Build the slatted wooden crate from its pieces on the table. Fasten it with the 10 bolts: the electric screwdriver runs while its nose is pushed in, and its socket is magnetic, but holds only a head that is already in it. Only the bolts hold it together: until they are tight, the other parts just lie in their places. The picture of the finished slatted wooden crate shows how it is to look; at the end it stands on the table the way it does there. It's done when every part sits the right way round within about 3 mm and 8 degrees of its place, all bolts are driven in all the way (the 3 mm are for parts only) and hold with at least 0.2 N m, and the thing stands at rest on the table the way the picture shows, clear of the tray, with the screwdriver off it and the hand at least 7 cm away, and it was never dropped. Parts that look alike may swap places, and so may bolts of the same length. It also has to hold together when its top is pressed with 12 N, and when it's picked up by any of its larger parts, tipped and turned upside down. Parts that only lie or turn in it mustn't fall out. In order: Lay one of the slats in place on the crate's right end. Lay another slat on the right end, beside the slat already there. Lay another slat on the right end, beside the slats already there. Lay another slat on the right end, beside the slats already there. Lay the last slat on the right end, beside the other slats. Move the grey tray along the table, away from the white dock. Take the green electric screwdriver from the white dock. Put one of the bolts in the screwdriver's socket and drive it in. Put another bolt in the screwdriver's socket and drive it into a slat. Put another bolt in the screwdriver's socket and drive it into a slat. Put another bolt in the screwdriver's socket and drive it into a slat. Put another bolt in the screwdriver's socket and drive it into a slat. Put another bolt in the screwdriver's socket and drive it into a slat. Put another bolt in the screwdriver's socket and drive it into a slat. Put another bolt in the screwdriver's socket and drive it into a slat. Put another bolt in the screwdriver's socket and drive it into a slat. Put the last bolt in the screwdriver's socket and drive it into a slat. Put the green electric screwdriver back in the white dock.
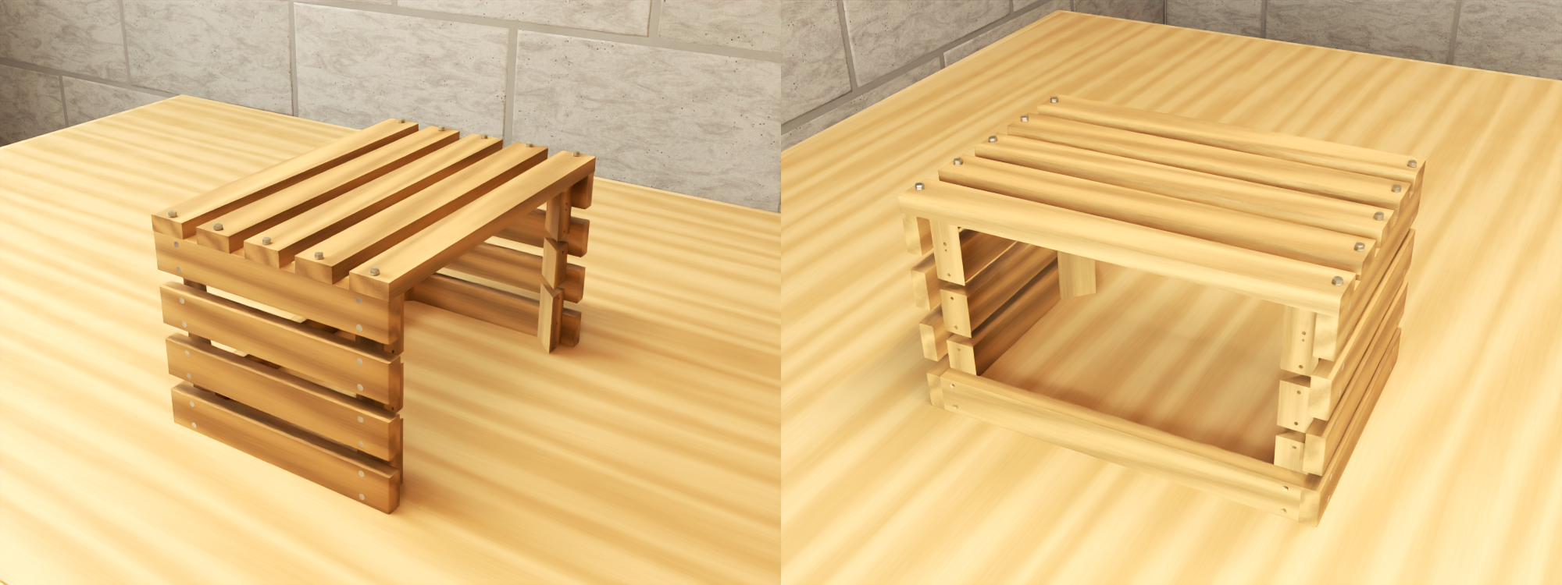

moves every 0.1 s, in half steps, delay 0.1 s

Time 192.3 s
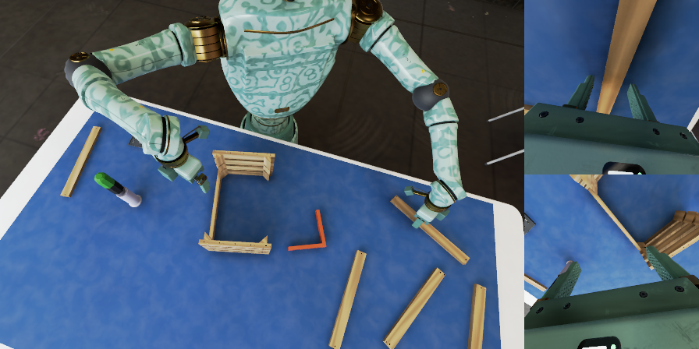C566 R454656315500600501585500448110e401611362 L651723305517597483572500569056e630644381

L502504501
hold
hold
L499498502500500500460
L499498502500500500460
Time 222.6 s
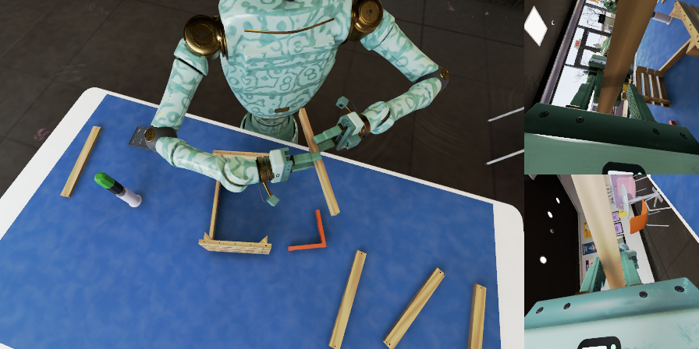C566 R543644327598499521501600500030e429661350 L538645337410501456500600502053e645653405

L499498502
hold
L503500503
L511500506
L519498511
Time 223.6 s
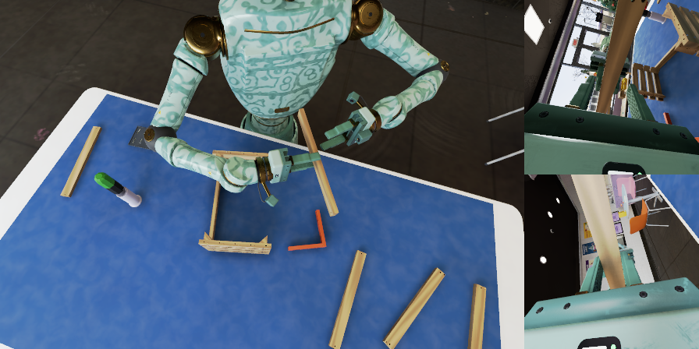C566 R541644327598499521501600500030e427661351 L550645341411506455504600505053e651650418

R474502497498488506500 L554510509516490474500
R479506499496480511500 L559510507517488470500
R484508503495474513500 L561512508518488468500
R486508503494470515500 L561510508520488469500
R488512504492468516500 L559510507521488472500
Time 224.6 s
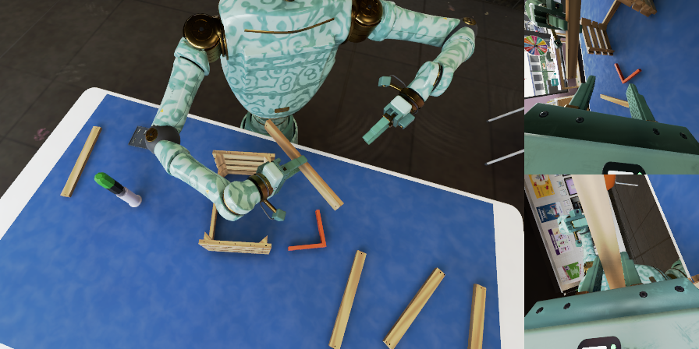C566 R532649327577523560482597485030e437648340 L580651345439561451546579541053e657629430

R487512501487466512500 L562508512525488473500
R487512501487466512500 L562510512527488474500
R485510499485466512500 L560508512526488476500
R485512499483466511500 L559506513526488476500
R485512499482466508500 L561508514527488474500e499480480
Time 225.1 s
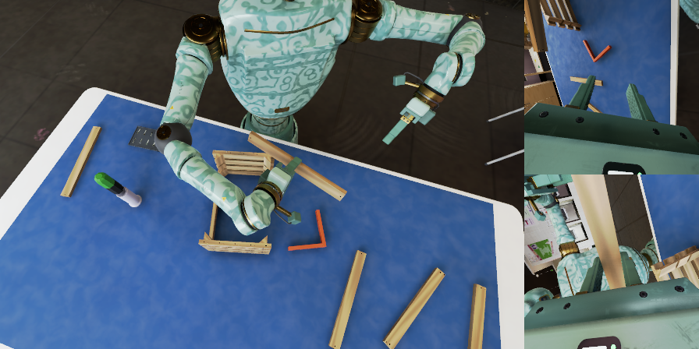C566 R527652326549541577479591465030e451634333 L599654348464585463556552564053e657625427

R485512499482466508500e544454491 L561508514528488476500
R484512496482466508500 L561506514530488477500
R484510496483466506500 L561504514530490477500
R486512497482468504500 L561504514527490478500
R485512494482466504500 L557504513527490478500
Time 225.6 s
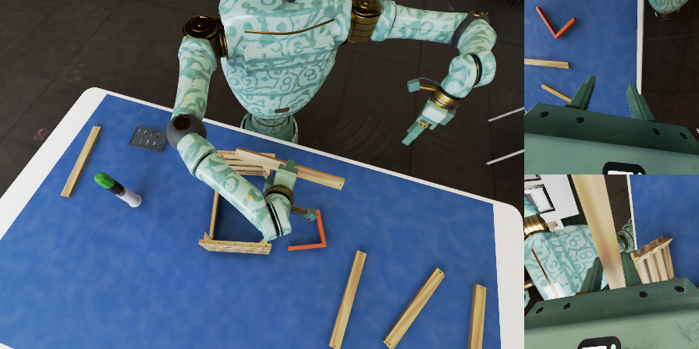C566 R524655325524554580486584447030e461625332 L614655352484597482556524579053e657621423

R485512494482466504500 L549504512526490482500
R485510494480466501500 L535502509520494486500
R485508494481466499500 L523502506512496492500
R486508493481466499500 L509500503506498496500
R488510493481468499500 L503500503
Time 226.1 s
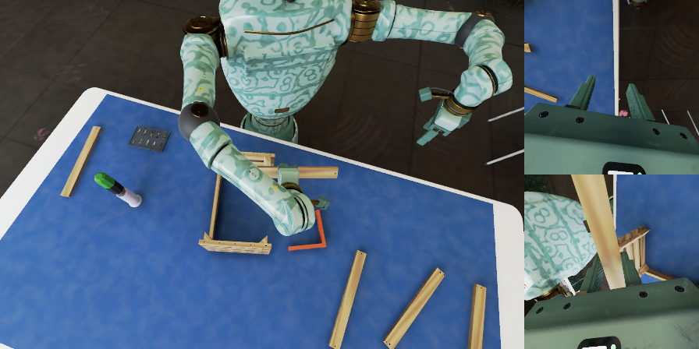C566 R519659323496570572506572431030e471614333 L626656354499600501551500586053e655617419

R488510493482468497500
R488510491482466496500
R488508491483466494500
R490508492483468494500
R490510492484468492500
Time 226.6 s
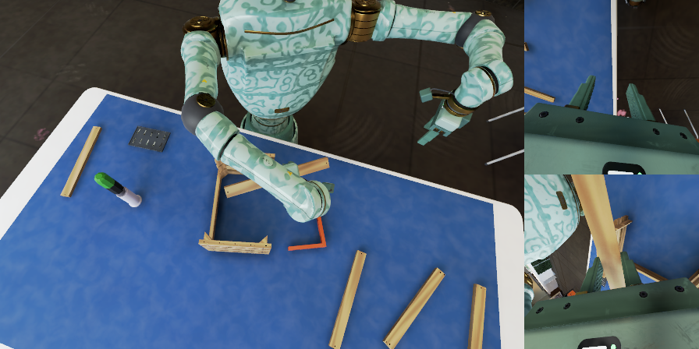C566 R516662321479581555532559426030e471610334 L626656354499600501551499586053e655617419

R491508490484468492500
R491508490485468490500
R491508490485468488500 L500498500
R491508490485468488500
R493508491487468489500
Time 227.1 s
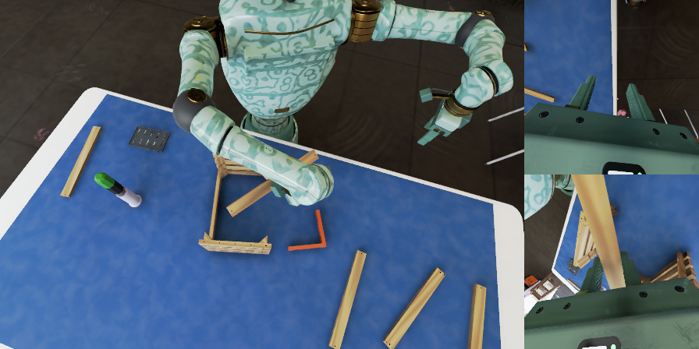C566 R513665317473590535558544432030e466607334 L626656354499600501551499586053e655617418

R495508492488466487500
R495508492488468487500
R493508491488468485500
R493508491491468484500
R494508493491466484500
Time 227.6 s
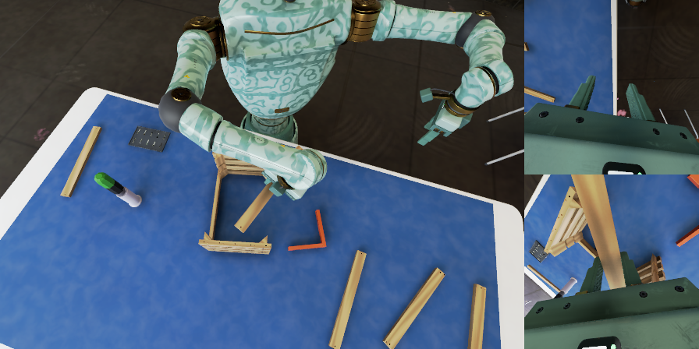C566 R512668314477596516582528450030e458607334 L626656354499600501551499586053e655617418

R496508494491466484500
R496506494494468483500e463516501
R496506494496468483500 Le500502500
R496508494496468483500
R498512495496470483500
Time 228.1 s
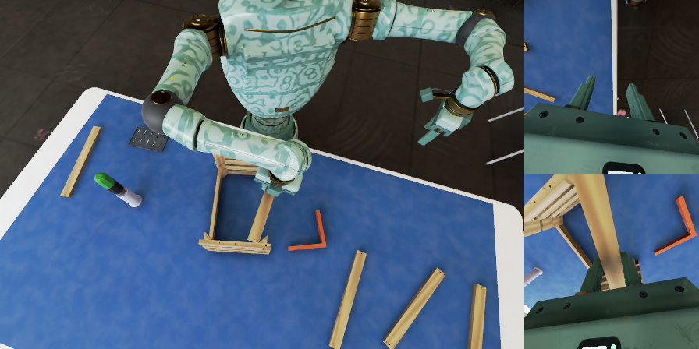C566 R511670312489599504596512476030e449611334 L626656354499600501551499586053e655617418

R500512496497472484500
R498518499498478489500
R498524499498486493500
R498526499500494496500
R500522500501498498500
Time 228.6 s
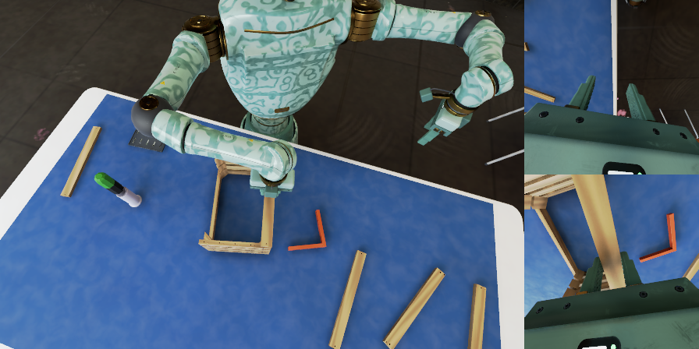C566 R511676311499600501600501496030e443616335 L626656354499600501551499586053e655617418

R500512500
hold
R499500502
hold
hold
hold
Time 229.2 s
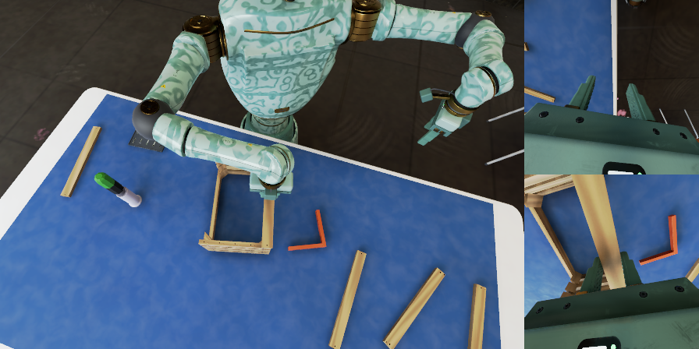C566 R511678311500600501600500497030e443617335 L626656354499600501551499586053e655617418

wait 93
R499500502
R497502503
R497506503
R499512504
R499514504
R499514502498500499500
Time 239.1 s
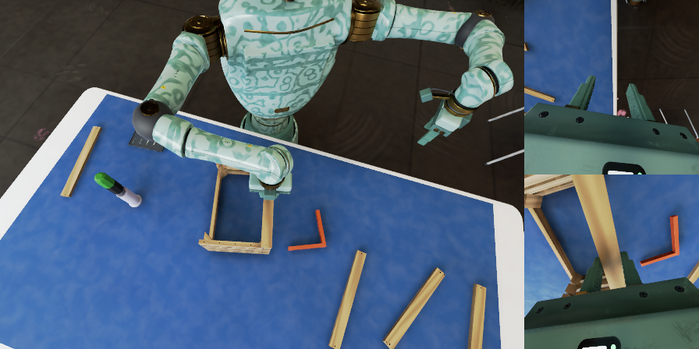C566 R510680311500600501600500497030e443618335 L626656354499600501551499586053e655617418

R499510502
R499506502
R500504500
R500502500
hold
hold
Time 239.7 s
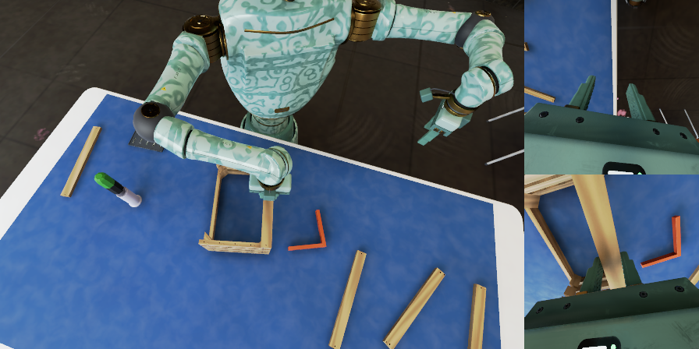C566 R510683311500600501600500497030e443619335 L626656354499600501551499586053e655617418

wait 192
R500502500500500500514
R500502500500500500505 L506504502500496500500
L511510504500488500500
R499498502 L521516506500480500500
L527520508500474500500
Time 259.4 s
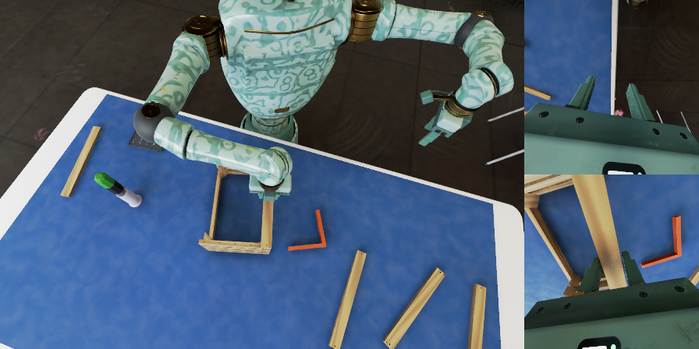C566 R510683311500600501600500497035e443619335 L628658355499600501546499589053e656618419

R500496500 L533526508501468498500
R500494500 L538528508501464498500
R500486500 L540528508500462500500
R497478501 L540528508498462499505
R495466502500502500500 L539528510498464499500
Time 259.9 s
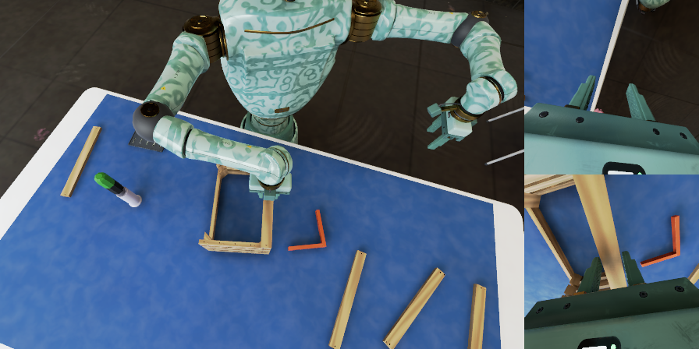C566 R510681311500600500600500497035e442619335 L637665356499600501516499599054e657621424

R487456501500504500500 L541528511500464500497
R470452500500508500500 L540530508500464500500
R451454501500512500500 L540530508500464500500
R429462501500518500500 L538528508499464497500
R410466501502524501500 L539528510499462497500
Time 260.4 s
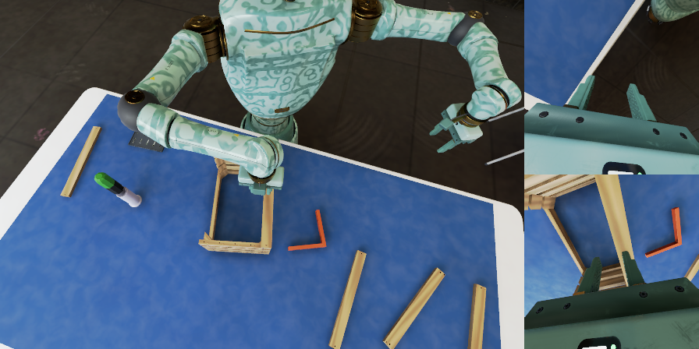C566 R502670312500600500599500489035e436613337 L648673357498600501482499598055e658624429

R401468502502526501500 L539528510500462500500
R401470504500526500500 L540528508500464500500
R401472504500528500500 L538528508500464500504
R399472503502528501500 L537528510500464500500
R401470502501526503500 L539528510498464499497
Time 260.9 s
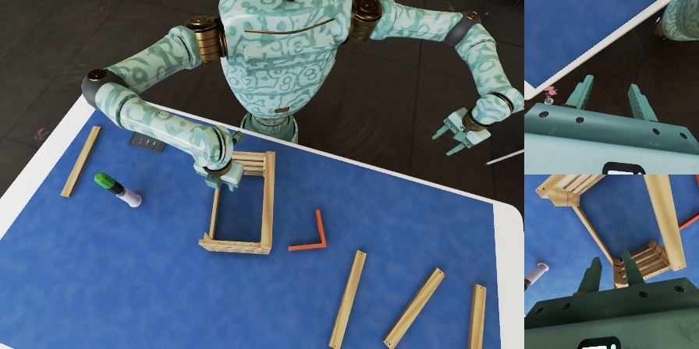C566 R476661312501600500594499465035e416610349 L659682359498600501449498586059e658626432

R408472502501524503500 L541528509499464497500
R423478501501520503500 L541530509501464498500
R442486500502516501500 L538530508500464500500
R467492498502510501500 L537530510500462500500
R485494499 L539528510498462499500
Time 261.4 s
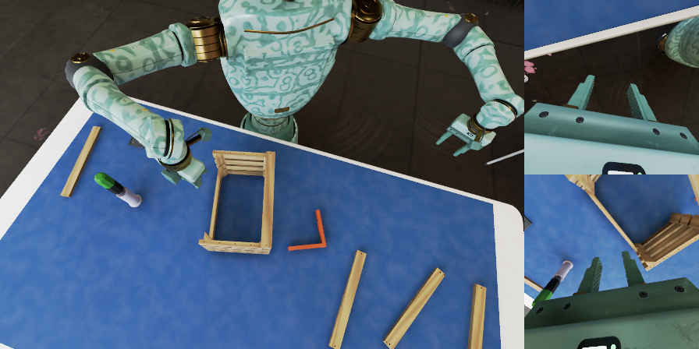C566 R455656313501600501586500448035e403610361 L671691361498600500421498561056e658629433

R496496500499502502500 L541528511498464499500
L541528511501464498500
L538528508501464498500
L538530506500464500500
L538528506498464499500
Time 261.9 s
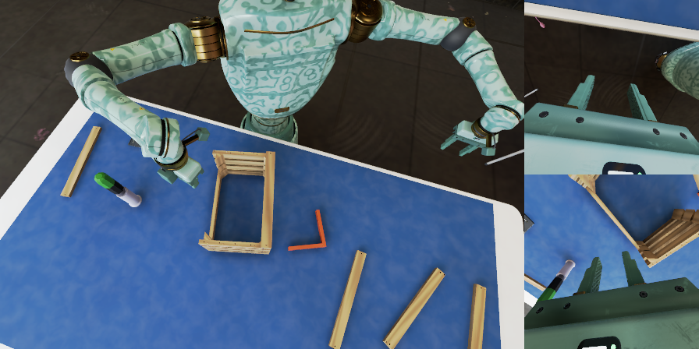C566 R455655313500600501585500448035e402610361 L681698363499600500406499534056e658630432

R499500502 L540528508499464497500
L535526509501466498500
L530522507500472500500
R500500500 L522516504500480500500
L514510503500488500500
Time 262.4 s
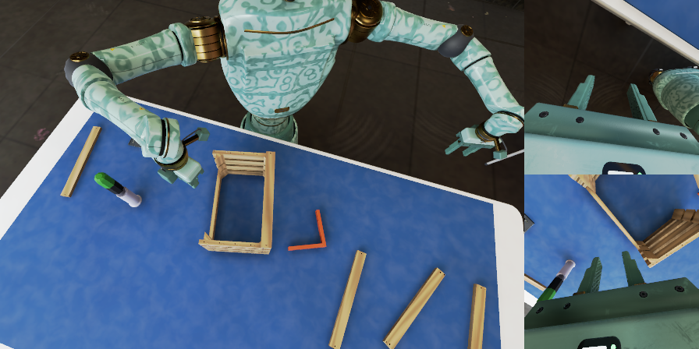C566 R455655313500600501585500448035e402610361 L691705364499600499400499504056e657634428

L506504502499494497500
hold
L501498503500500500500
hold
L500500500
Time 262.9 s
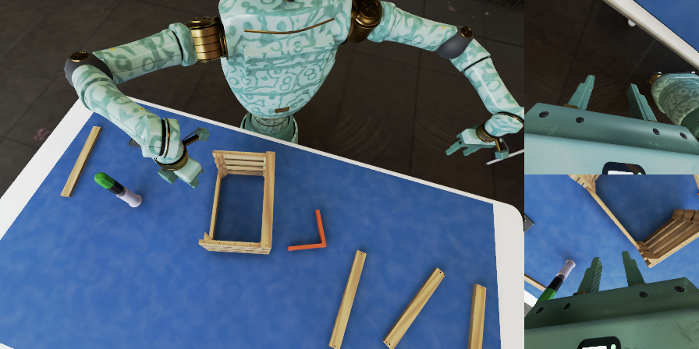C566 R455655313500600501585500448035e402610361 L692706365499600499400499500056e657634427

hold
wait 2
B500501498
B501505491
B502511480
B502518468
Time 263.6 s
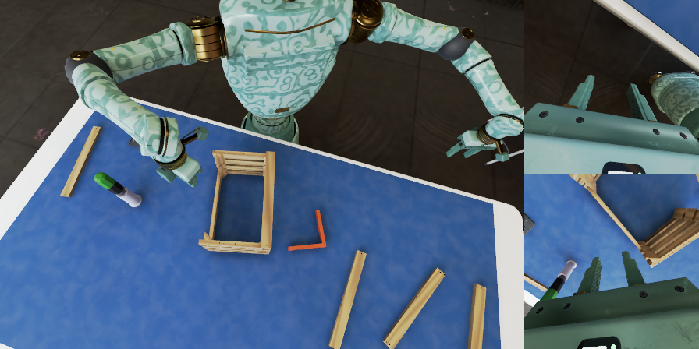C566 R453656315500600501584500445035e402610365 L692706359499600499400499503056e658634423

B503524458
B505529448
B506533439
B507537432
B507540427
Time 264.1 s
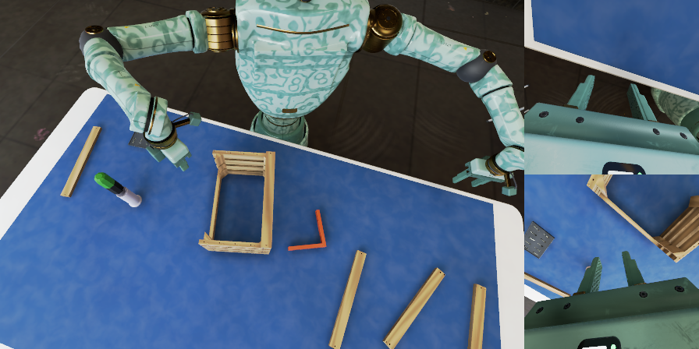C566 R446656328501600501573500431035e404610383 L689706330499600500402499521056e666634402

B507542423
B508544421
B508543422
B508542423
B508541426
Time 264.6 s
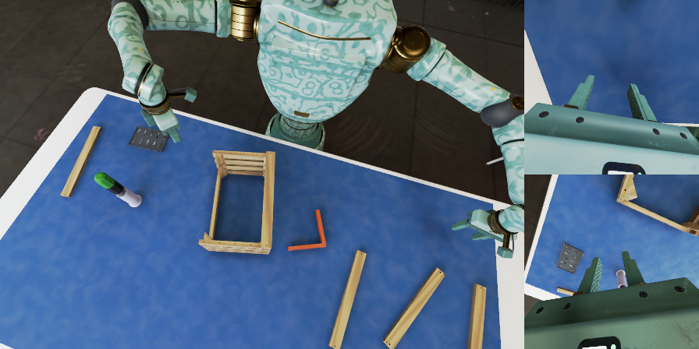C566 R439655355501600501548500412035e418610423 L670706281499600500414499550056e670634353

B507538431
B506535437
B505530446
B504524455
B503518466
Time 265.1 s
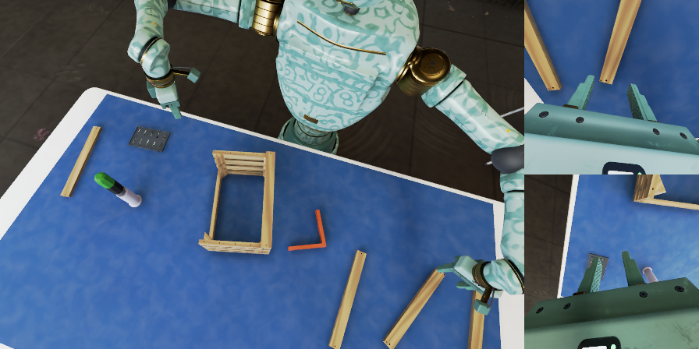C566 R439655374501600500527500404035e433610445 L649706251499600500427499568056e664634321

B502513477
B500507489
hold
hold
hold
